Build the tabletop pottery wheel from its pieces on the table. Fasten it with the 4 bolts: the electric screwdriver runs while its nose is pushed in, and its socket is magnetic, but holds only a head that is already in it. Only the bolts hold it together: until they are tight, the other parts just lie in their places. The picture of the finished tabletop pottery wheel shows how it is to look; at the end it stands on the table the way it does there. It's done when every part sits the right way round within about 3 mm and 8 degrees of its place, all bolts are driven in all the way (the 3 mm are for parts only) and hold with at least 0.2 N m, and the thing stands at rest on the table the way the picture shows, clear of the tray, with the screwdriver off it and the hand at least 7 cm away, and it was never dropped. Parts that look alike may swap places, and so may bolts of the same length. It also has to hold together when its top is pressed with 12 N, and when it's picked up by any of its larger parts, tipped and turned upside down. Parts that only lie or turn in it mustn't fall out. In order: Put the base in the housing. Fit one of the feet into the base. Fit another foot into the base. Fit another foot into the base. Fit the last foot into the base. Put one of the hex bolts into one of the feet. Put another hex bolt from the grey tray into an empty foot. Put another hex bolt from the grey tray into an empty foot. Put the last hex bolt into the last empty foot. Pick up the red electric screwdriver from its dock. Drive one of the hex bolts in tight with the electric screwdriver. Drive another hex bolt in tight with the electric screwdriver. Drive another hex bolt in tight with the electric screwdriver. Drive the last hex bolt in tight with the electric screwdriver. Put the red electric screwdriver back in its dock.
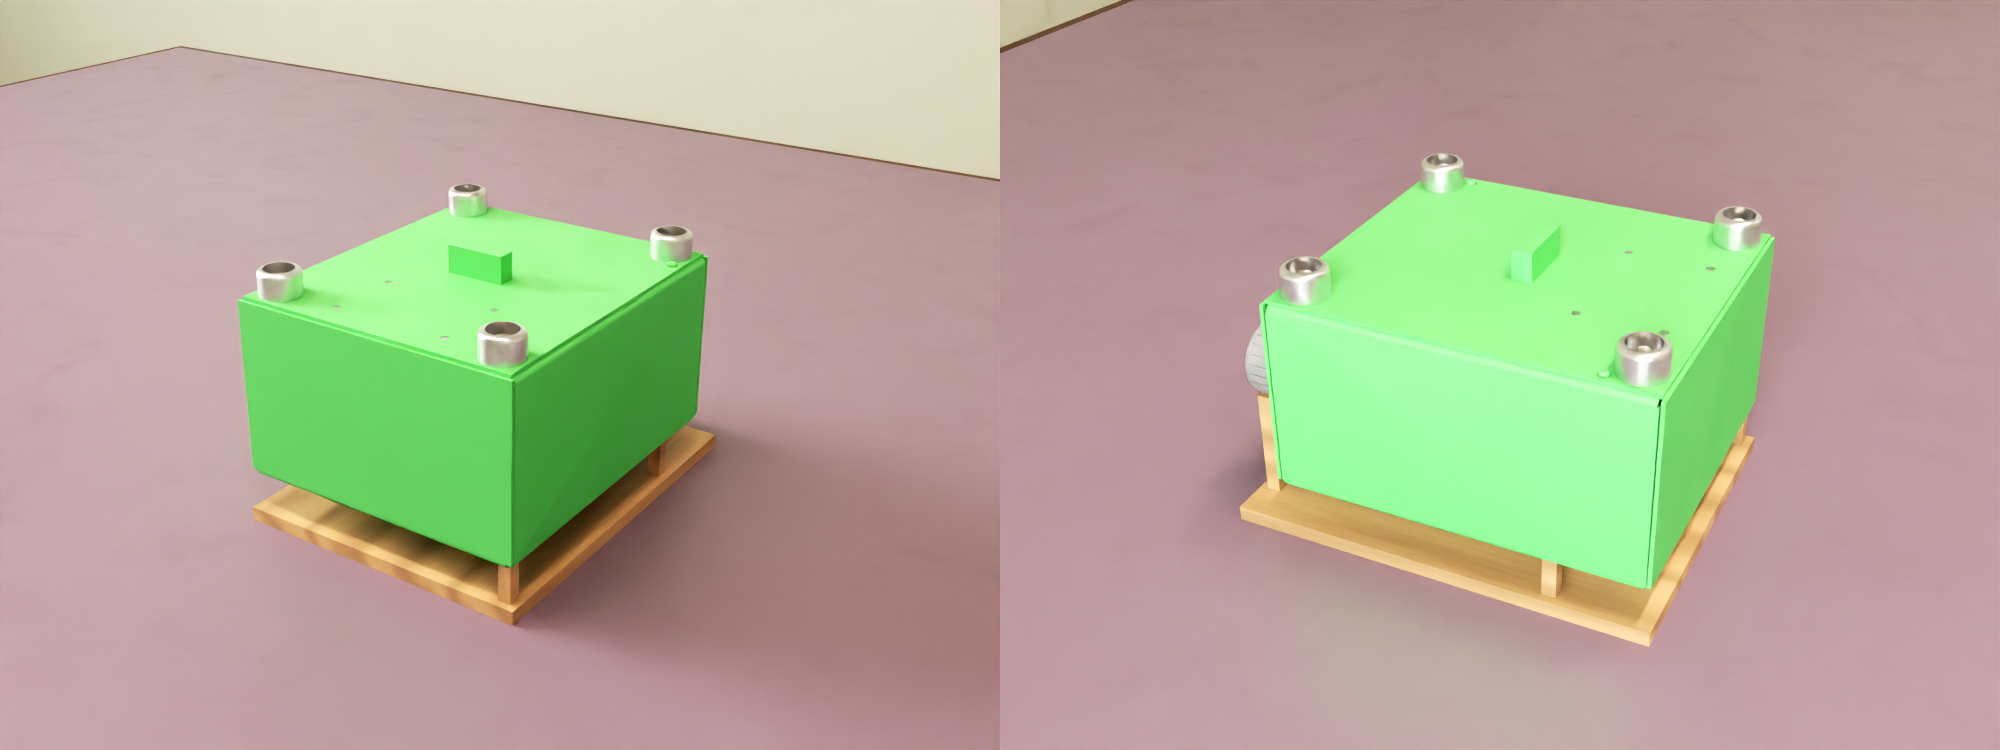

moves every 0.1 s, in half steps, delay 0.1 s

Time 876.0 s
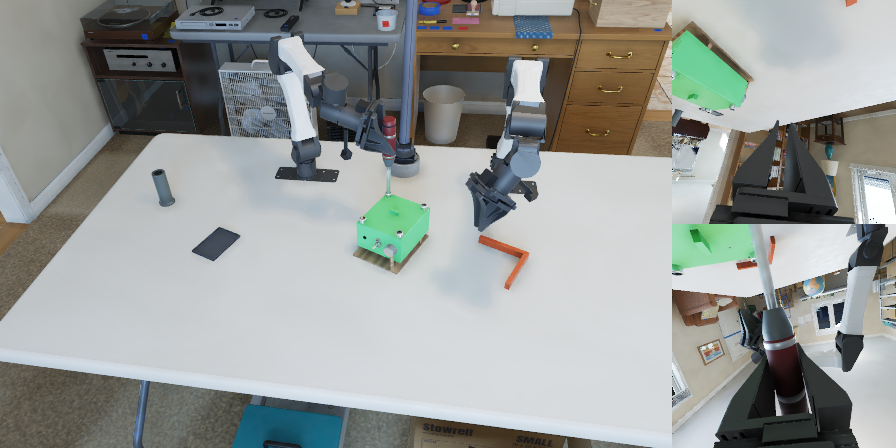C540 R526682541592524470533487593033 L569702484440575474535495406014

R498410504465496487500 L498504498502500500500
R496420496473502490500
R491424483481510491500
R470426454481528493500 L502502498
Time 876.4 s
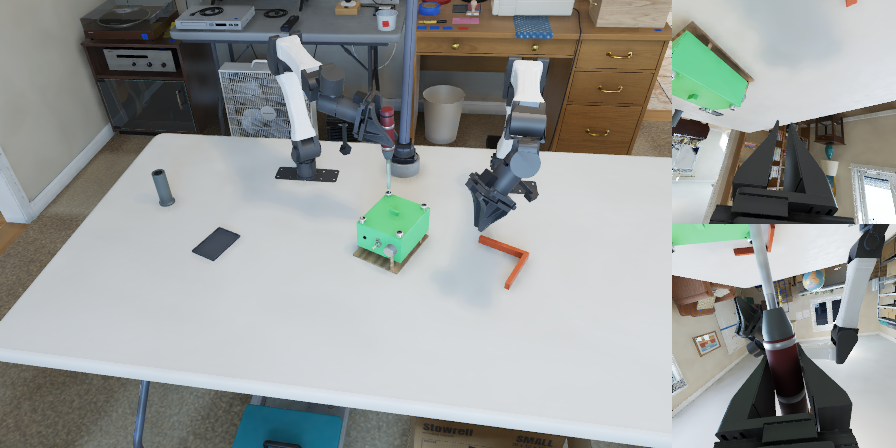C540 R526677542593520469533491594033 L569702484440575474535495406014

R446424426479548492500 L500502498
R423428404477560492500
R408430395477564492500
R396426399475560494500
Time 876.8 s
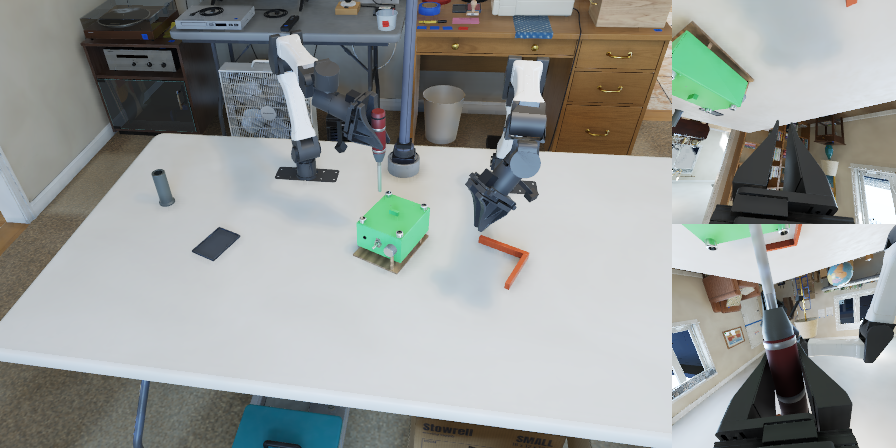C540 R518675532583522449554490584033 L569702484440575474535495406014

R389422406475554494500 L500504500
R381422415476548496500
R374428419476542498500
R371436431476538500500
